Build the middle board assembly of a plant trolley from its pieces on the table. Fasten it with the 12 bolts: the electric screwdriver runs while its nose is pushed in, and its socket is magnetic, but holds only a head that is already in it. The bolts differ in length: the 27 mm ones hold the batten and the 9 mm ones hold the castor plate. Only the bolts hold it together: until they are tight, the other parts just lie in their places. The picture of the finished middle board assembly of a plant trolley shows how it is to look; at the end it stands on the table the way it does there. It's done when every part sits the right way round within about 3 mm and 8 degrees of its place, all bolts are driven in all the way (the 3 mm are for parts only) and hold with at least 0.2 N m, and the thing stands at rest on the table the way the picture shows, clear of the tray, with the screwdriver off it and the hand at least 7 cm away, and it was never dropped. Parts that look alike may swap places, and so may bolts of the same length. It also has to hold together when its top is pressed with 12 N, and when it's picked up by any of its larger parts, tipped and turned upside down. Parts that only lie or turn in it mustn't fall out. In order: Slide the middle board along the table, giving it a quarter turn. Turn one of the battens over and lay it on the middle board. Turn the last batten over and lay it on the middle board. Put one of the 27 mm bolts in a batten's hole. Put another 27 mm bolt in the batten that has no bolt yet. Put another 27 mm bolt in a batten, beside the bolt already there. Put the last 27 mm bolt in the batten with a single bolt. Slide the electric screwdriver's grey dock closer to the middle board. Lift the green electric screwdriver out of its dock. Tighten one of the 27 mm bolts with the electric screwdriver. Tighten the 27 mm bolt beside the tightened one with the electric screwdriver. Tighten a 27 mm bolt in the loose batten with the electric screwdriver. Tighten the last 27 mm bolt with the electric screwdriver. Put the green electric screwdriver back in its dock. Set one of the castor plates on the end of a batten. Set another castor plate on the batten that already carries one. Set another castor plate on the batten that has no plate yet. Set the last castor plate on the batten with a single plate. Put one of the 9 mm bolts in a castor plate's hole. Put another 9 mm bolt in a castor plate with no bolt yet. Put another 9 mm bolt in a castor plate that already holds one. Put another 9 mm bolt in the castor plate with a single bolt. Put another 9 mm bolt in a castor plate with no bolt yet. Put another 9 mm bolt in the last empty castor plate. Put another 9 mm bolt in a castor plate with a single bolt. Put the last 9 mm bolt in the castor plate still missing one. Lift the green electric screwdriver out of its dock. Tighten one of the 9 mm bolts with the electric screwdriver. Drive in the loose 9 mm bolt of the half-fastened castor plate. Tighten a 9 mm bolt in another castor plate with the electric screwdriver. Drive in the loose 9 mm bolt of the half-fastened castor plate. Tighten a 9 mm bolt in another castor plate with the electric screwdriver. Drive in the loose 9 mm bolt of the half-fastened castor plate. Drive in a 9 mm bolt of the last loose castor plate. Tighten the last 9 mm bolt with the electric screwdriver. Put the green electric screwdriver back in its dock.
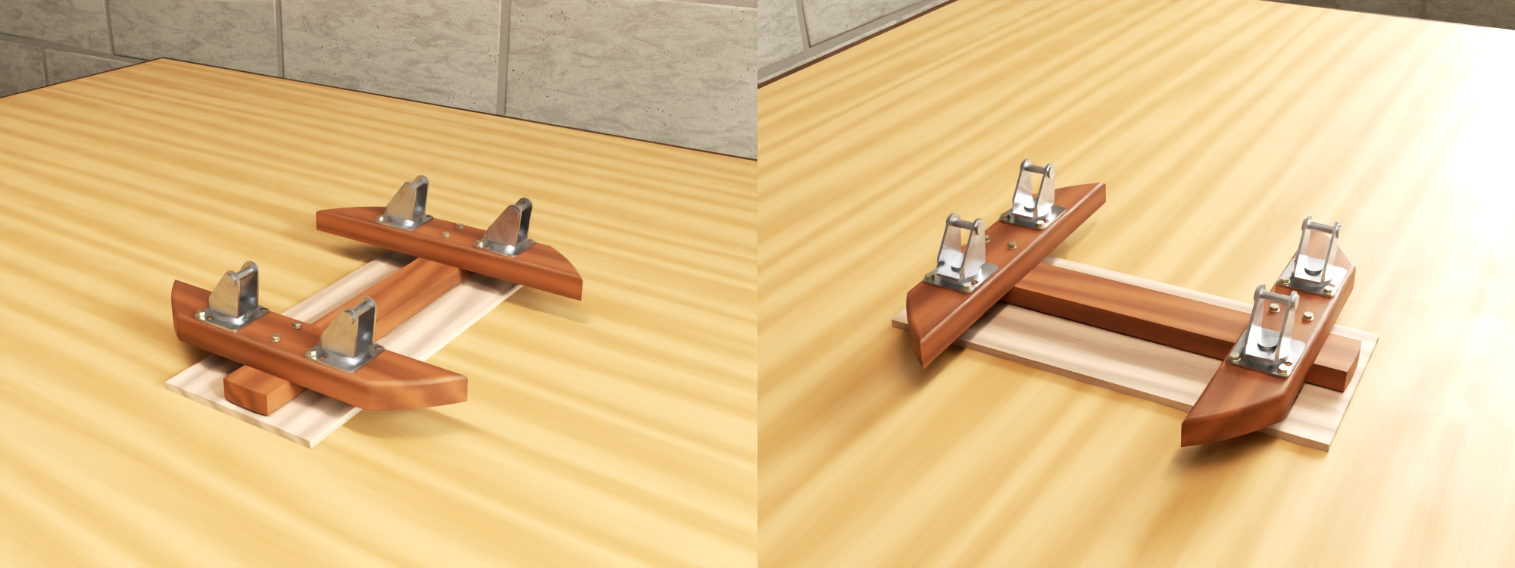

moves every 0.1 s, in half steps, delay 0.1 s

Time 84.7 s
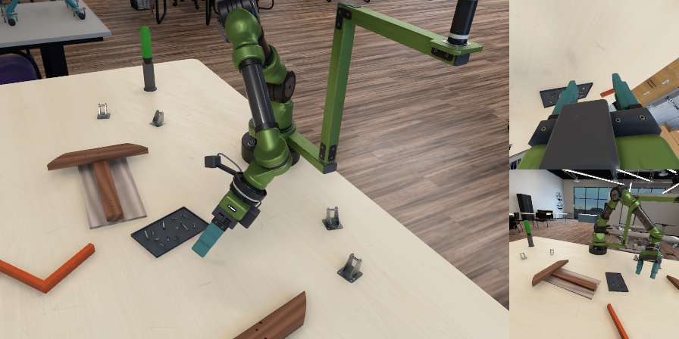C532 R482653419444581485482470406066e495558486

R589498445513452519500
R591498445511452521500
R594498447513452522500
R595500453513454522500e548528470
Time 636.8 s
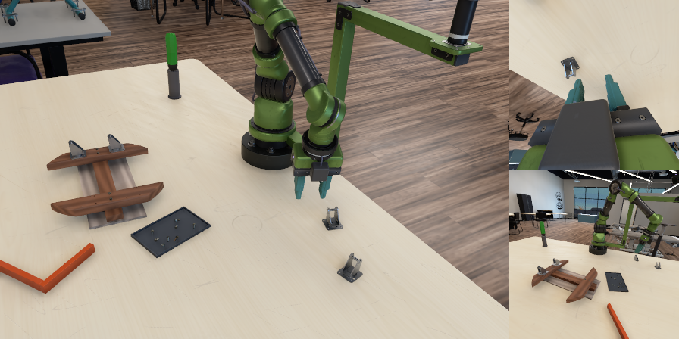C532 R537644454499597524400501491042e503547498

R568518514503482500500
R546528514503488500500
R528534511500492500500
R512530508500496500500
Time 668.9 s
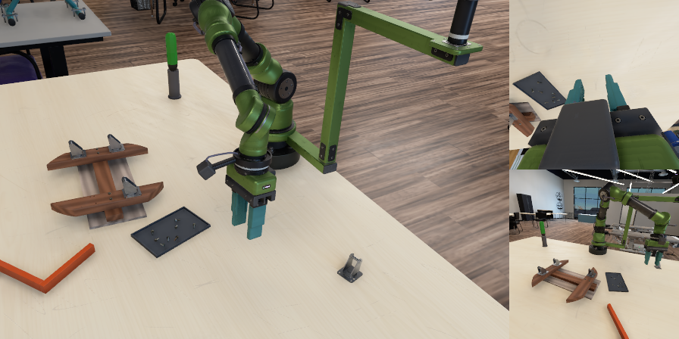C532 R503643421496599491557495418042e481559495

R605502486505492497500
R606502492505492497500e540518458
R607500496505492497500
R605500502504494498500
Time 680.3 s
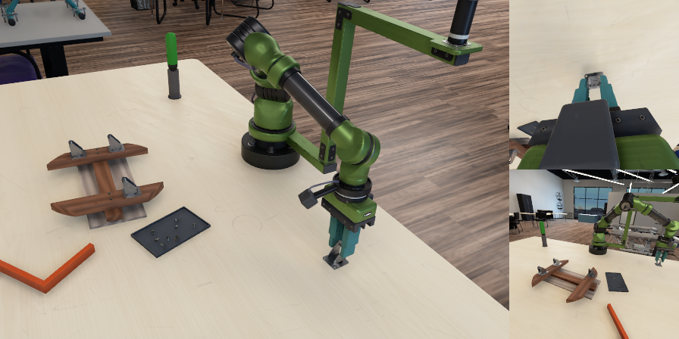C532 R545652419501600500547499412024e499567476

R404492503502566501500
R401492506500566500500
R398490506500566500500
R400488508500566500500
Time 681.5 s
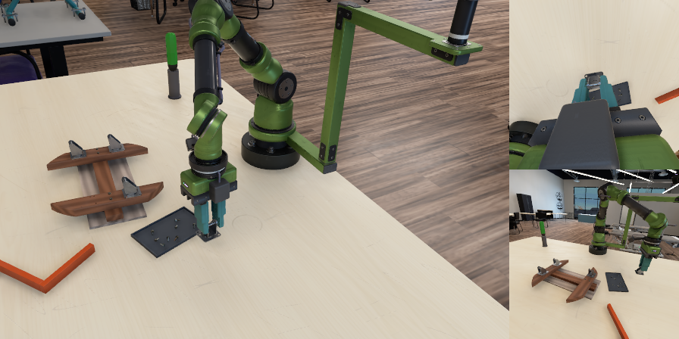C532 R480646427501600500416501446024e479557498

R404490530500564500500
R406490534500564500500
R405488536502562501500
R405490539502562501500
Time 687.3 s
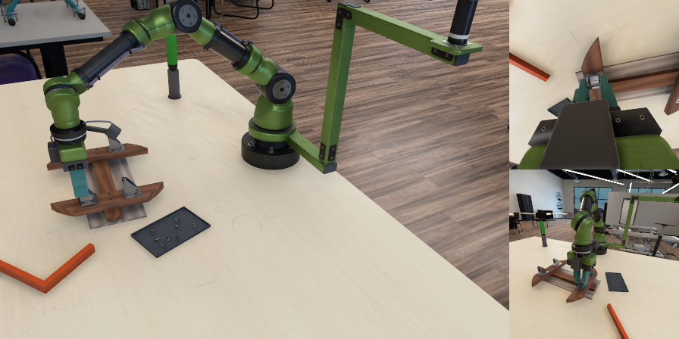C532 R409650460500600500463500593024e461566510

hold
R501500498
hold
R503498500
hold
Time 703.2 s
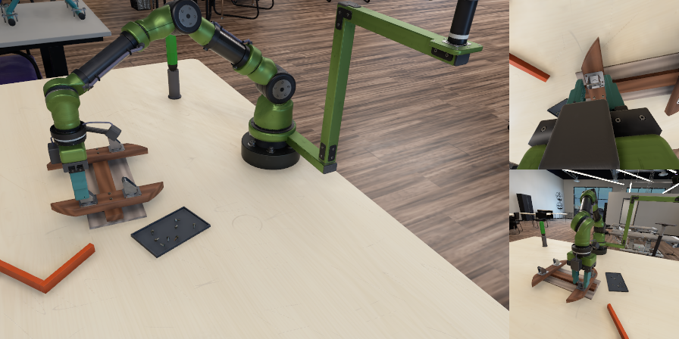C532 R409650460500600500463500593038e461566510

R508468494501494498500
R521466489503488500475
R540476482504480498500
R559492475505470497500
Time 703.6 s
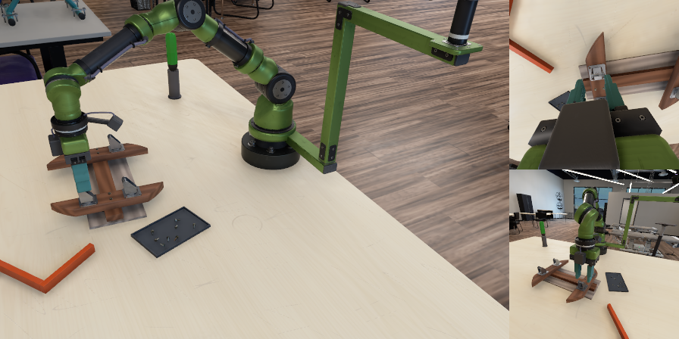C532 R412644458500600501457499590038e464564510

R577504470505460497500
R590514470507452495500
R596518473508450494500
R598518474508450494500
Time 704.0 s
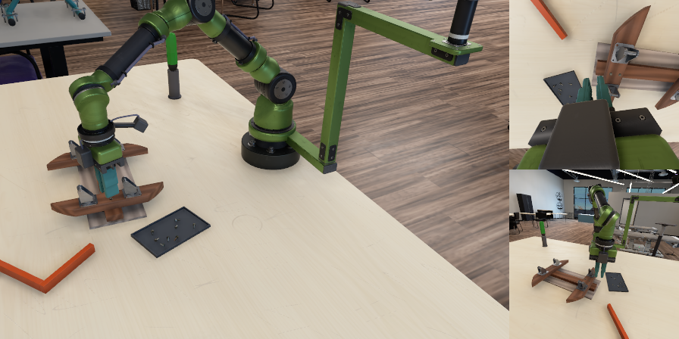C532 R430645452502600507431497572013e469560508

R598520477508448494500
R598520482508448494500
R599520491508448494500e516494490
R596522497509446492500
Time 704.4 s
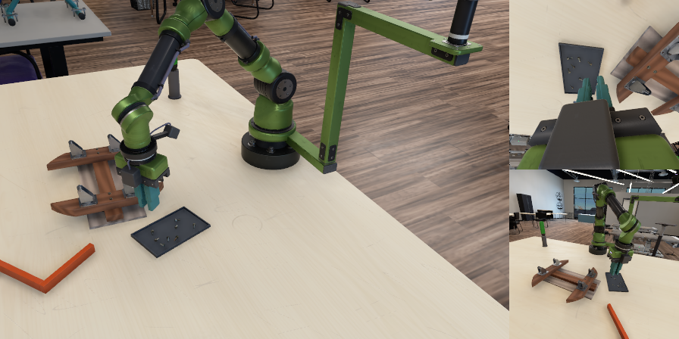C532 R451649447502599514408496540013e474557504

R592524501509448492500
R580526503507456492500
R549526505504472495500
R521524503503488497500
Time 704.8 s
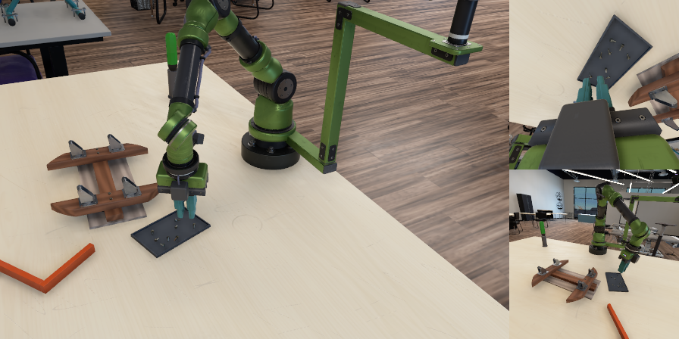C532 R470655448501598520400500505013e478556501

R507514501501496498500
hold
R500500500
hold
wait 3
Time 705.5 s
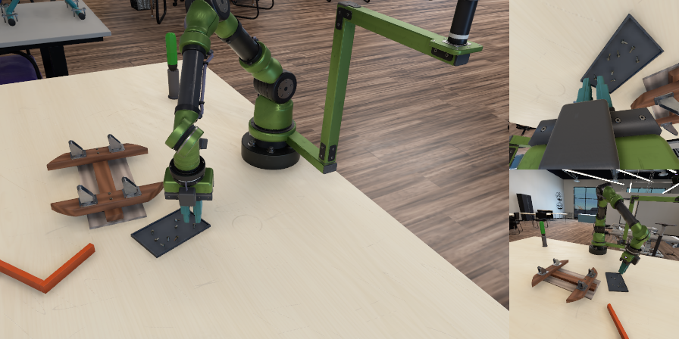C532 R471657448501598521400501501013e478557500

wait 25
R500506506
R501512511500498500500
R500518521500494500500
R499524528500494500500
R499526528500494500500
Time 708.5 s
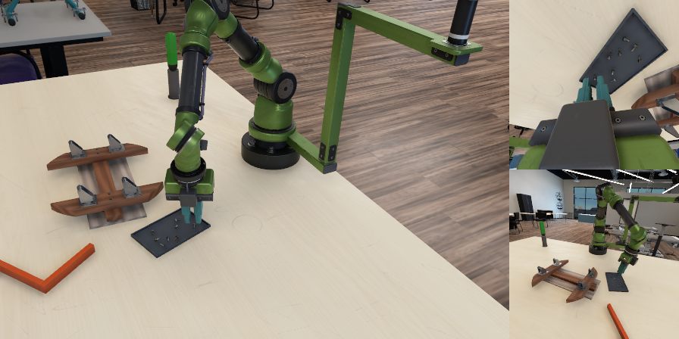C532 R471660450500598521400501499013e477557501

R499524523
R499518513500498500500
R499512504
R499508502
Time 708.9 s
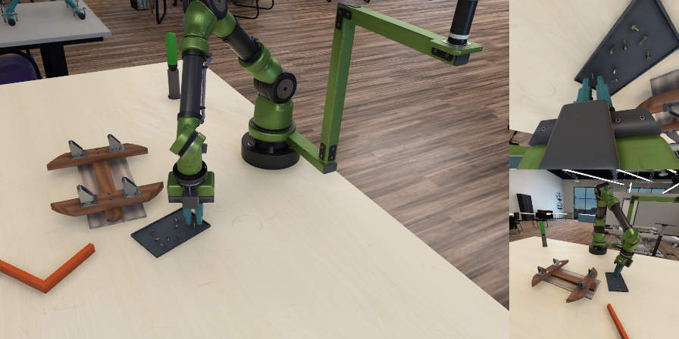C532 R471665455500598521400501496013e476557502

hold
hold
R500500500500500500487
hold
hold
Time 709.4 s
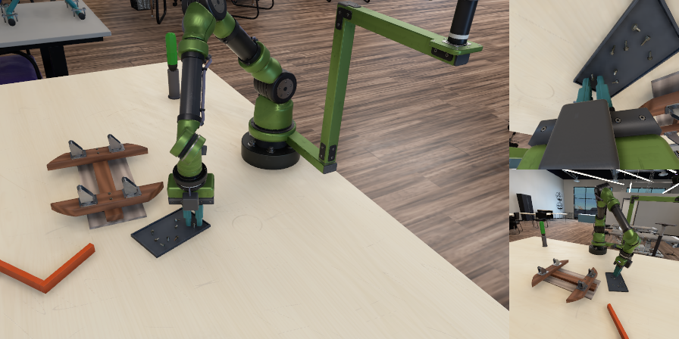C532 R471666455500598521400501496013e476558501

hold
hold
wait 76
R500494500
R500486500500498500500
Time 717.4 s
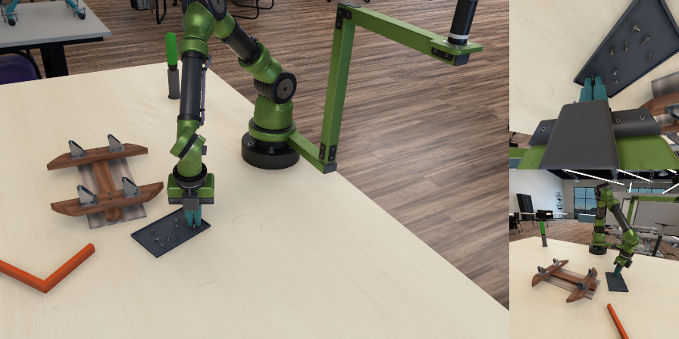C532 R471666455500598521400501496006e476558501

R494474500503494505500
R486464504507488514500
R475462507514480523500
R464466511523470531500
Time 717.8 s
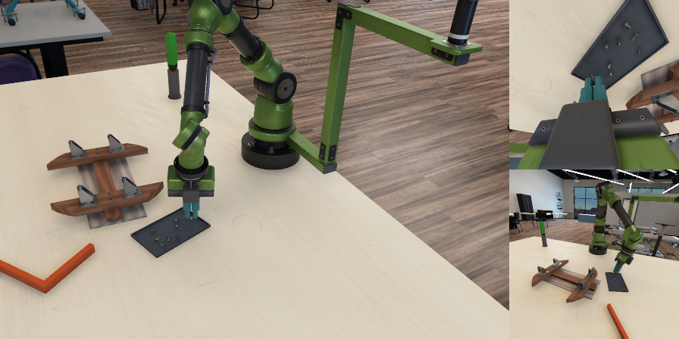C532 R469660456491597524401494489006e479555502

R454472513535464536500
R448474513545460540500
R449474516554462539500
R450472517559466536500
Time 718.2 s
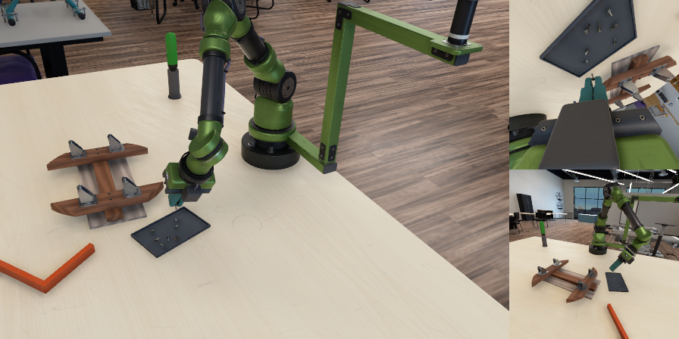C532 R459653459458580542412476458006e486555495

R452470519563470531500
R456470517566474528500
R459472517567482524500
R463476515565488520500
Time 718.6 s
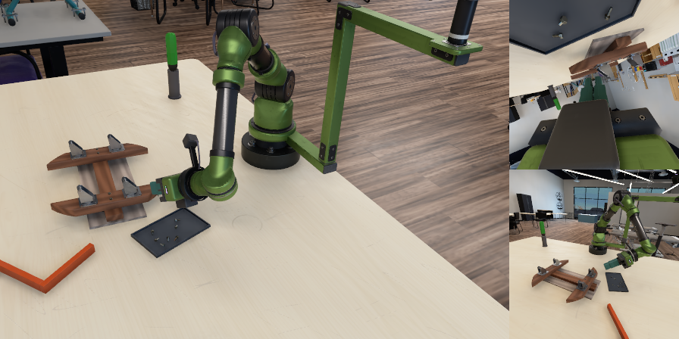C532 R448647463432542560429485431006e494563481

R467486513556492515500
R472496513548496513500e512554462
R477508511535500509500
R481516510523500507500
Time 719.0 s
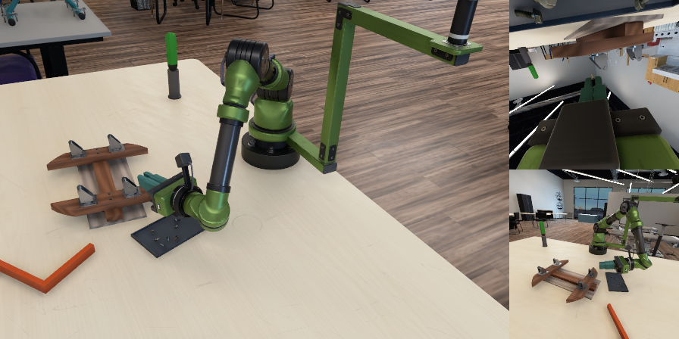C532 R441645466427508567433507426006e499575471

R488522508513500503500
R492524509
R495518506
R497512503
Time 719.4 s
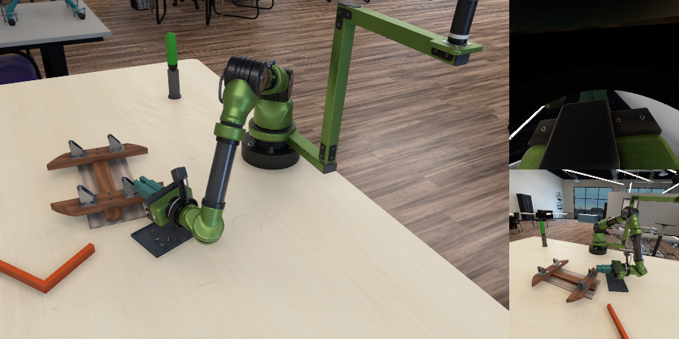C532 R439649468427501568433512427006e498583467

hold
hold
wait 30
R500502500
R497502500
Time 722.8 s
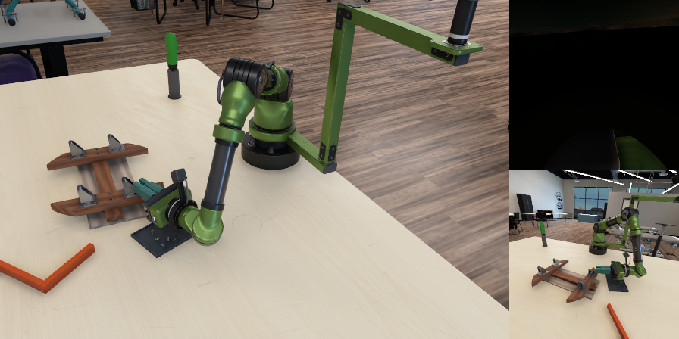C532 R439650468427501568433512427006e498584467

R497504500
R496504502499498502500
R497504500
R497504500
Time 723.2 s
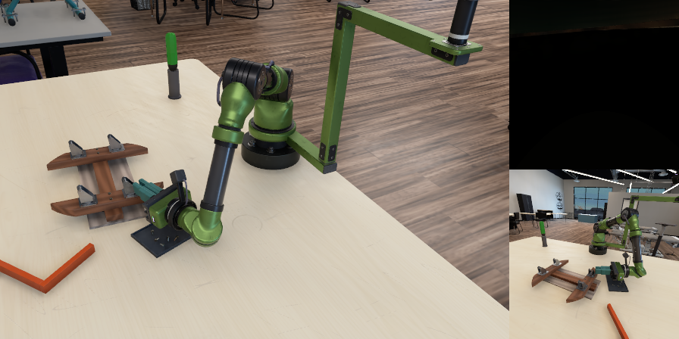C532 R438651468426501568433511427006e497584467

R498504499
hold
R498504499500500500500
hold
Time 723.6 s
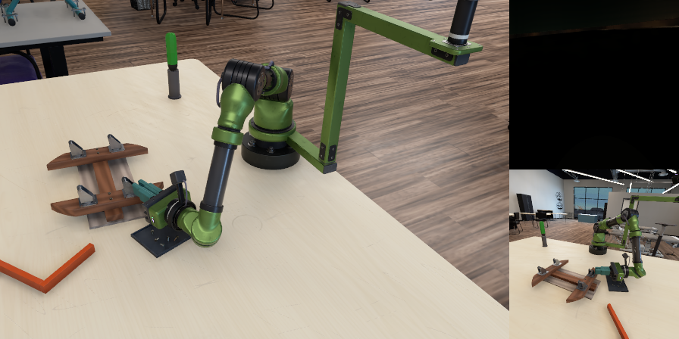C532 R438651468426501568433511427006e497585466

R500504497
R497504497
hold
R498502499
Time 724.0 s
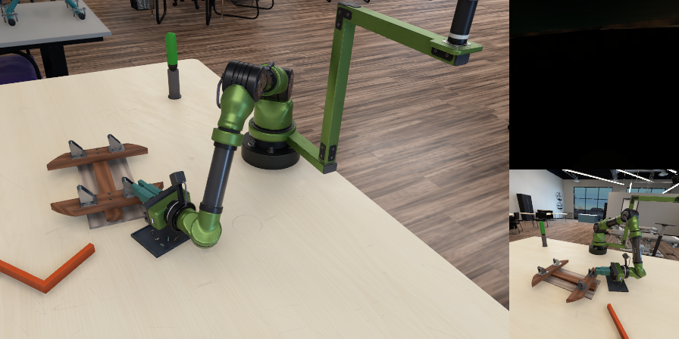C532 R437651468426500568433511427006e497585466

hold
R497500497
R496500499
hold
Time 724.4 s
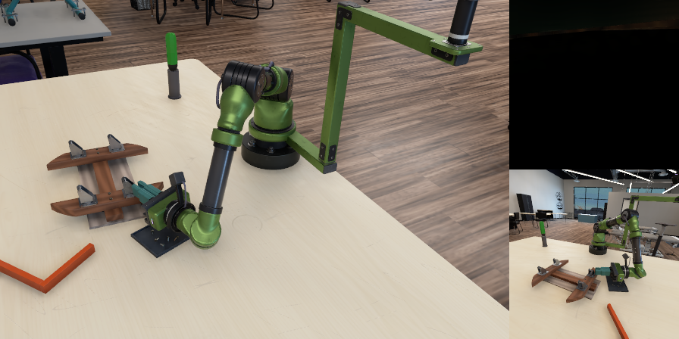C532 R437652468427501568433511427006e497585466

hold
R500502500497500503500
R500502503495500506500
R500502503492498506500
R500502503492498506500
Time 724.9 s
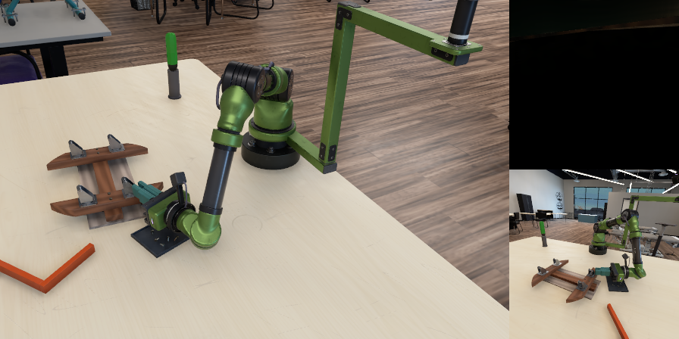C532 R437652468426501568433507427006e497586466

R500502503495500506500
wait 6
R499500502500500500515
R499500502500500500507
hold
hold
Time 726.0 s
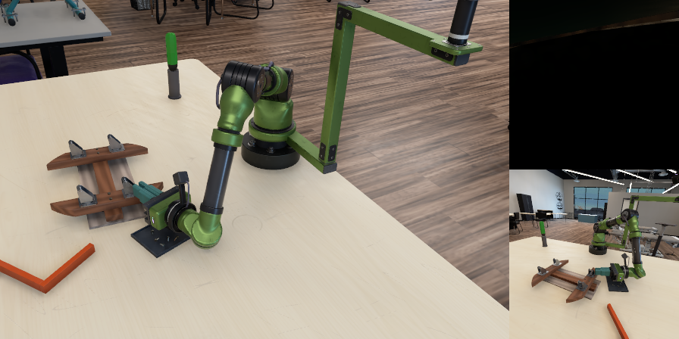C532 R438652468426501567433502426006e497585466

hold
hold
hold
hold
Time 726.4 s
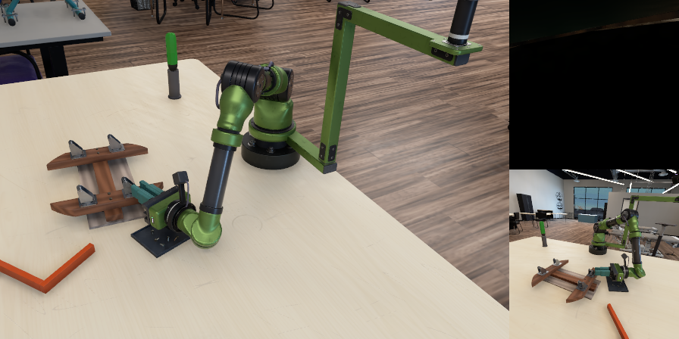C532 R437652468426501567433502426013e497585466

hold
hold
hold
hold
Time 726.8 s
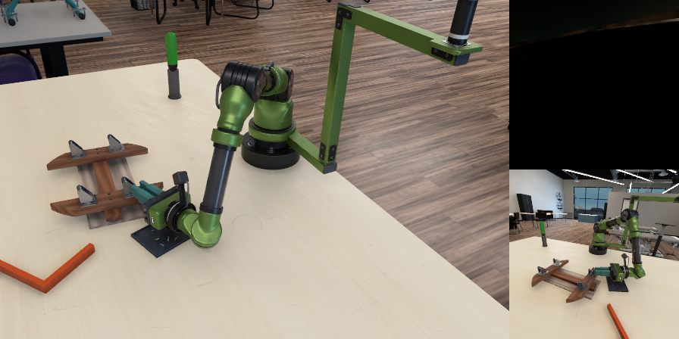C532 R437652468426501567433502426013e497585466

hold
hold
hold
hold
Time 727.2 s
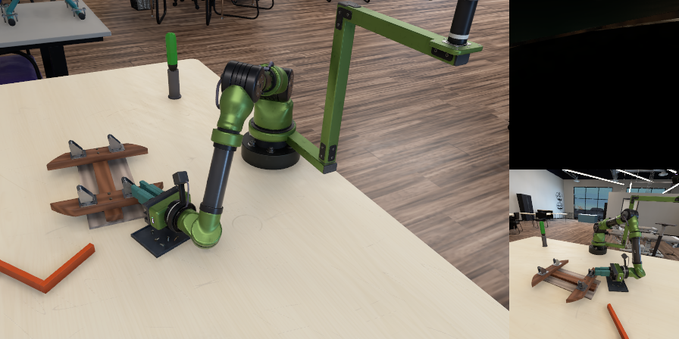C532 R437652468426501567433502426013e497585466

hold
hold
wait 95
R501498498
R505494494
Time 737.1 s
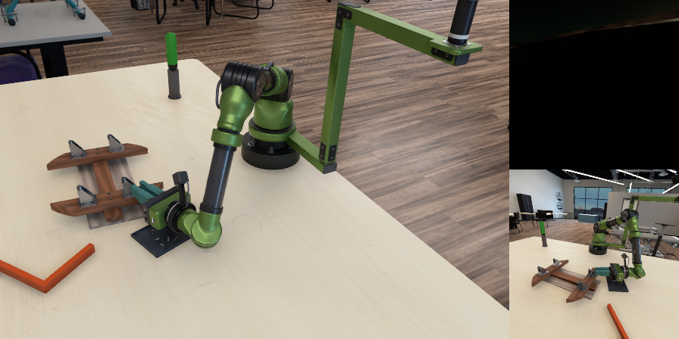C532 R437652468426501567433503426013e497585466

R511484488
R515468483497500497500
R516462482488500495500
R514468481477502490500
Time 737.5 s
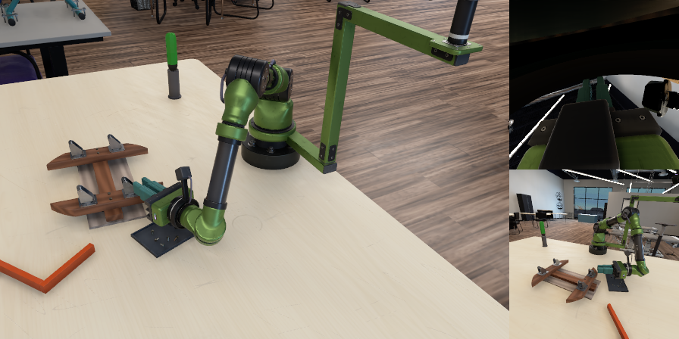C532 R440647465426503567433502426013e499583467

R510484477461504484500
R508506470446506477500e458446548
R508522464437510471500
R510530461433516467500
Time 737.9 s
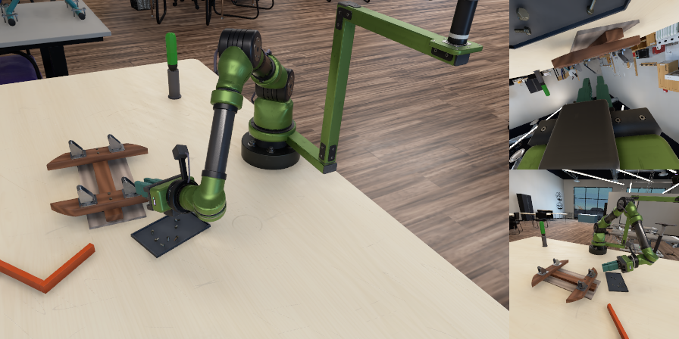C532 R442646459431535563429488430013e495571474

R514532459431522463500
R519532458435528459500
R519528458442530457500
R519524461449530458500
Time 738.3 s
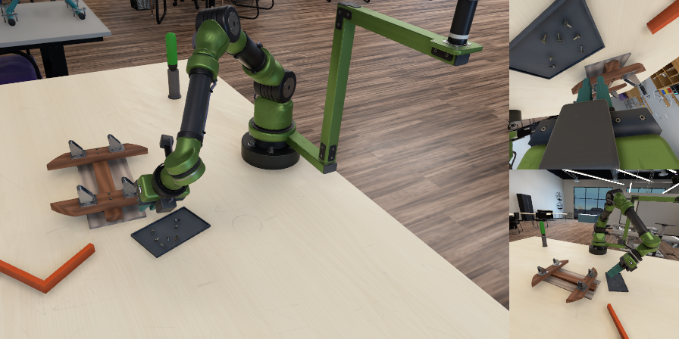C532 R446653450458579545413480454013e484564486

R518518465458528460500
R514514472468524467500
R509512478479518476500
R506508487488512484500
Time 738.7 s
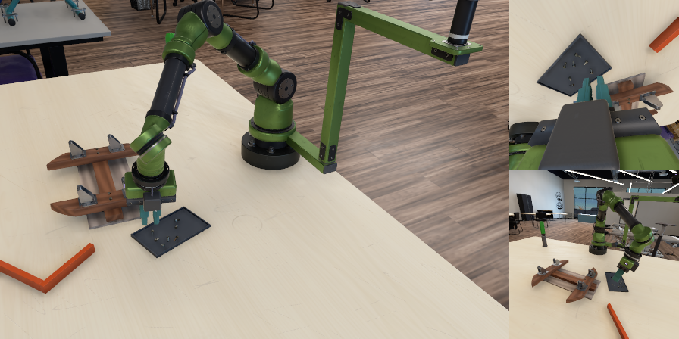C532 R449656443489596524403495476013e474564495

R504504493494506489500
R501502496497502495500
R500502500
hold
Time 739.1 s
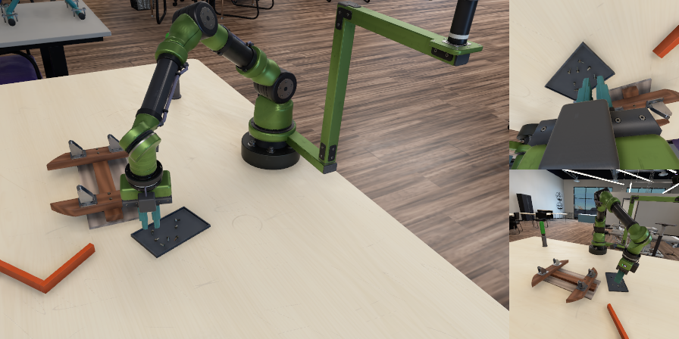C532 R450657441496598520402500480013e471565496

hold
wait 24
R499504504
R498510509500498500500e491502508
R496518520500494500500
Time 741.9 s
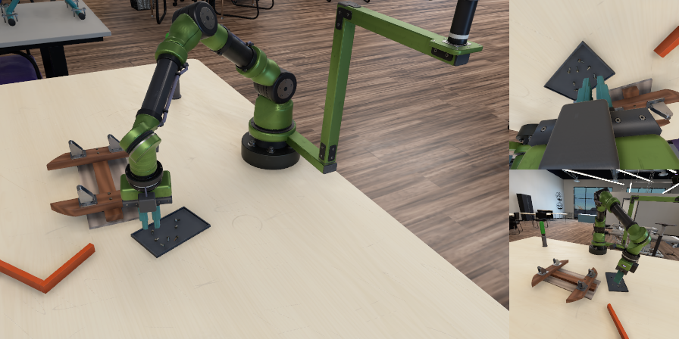C532 R450658442496598520402500480013e471565497

R493526529500492500500
R493528529500494500500
R494526522500496500500
R497522513
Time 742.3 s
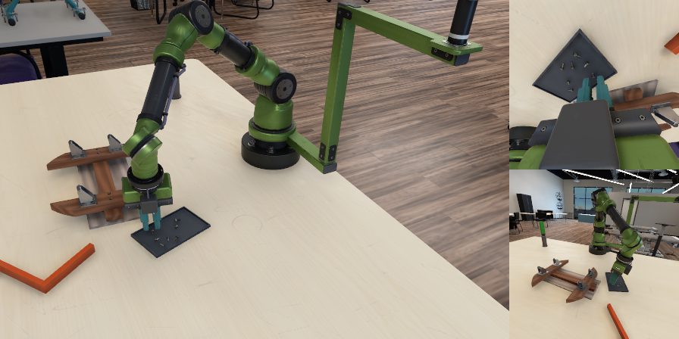C532 R448663448495598520403500476013e468565499

R499516504
R500510503
R500504500
R500502500
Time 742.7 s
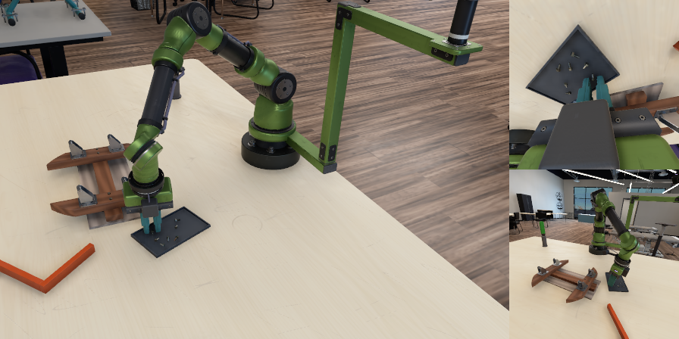C532 R448666449495598520403500475013e467566500

R500500500500500500487
hold
hold
hold
hold
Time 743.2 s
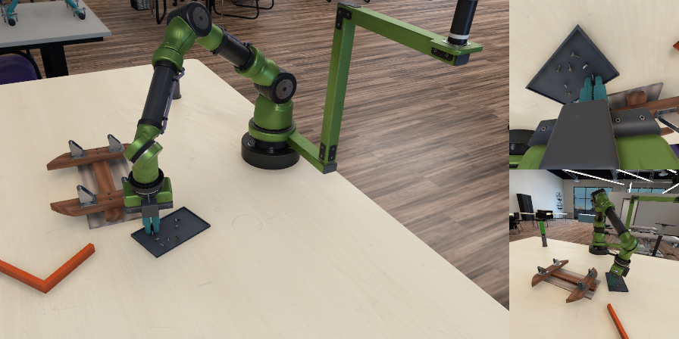C532 R448666449495598520403500475006e467566500

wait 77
R500494500
R500486500
R494474500505496507500
R485462502512490513500
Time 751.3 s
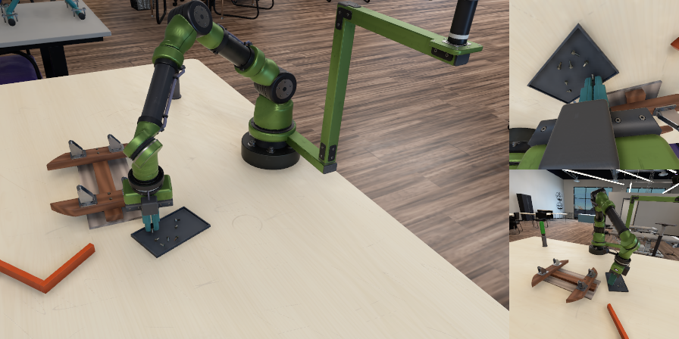C532 R448664449495598520403500475006e468566500

R471458506523484523500
R457462510533476532500
R450466512545472540500
R444466512557470542500
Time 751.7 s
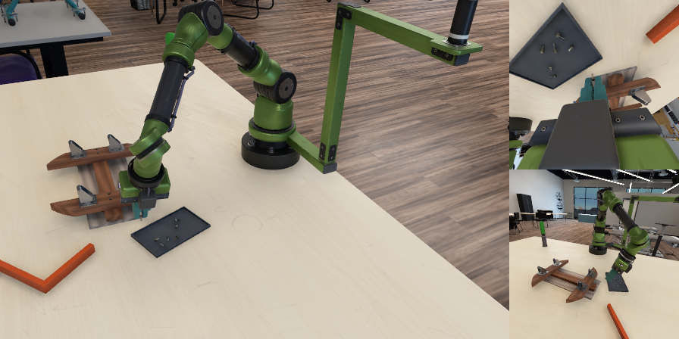C532 R441655451472589537409488459006e474564495

R443466511563472540500
R444466512568476538500
R444468515569482534500
R447470515568486528500
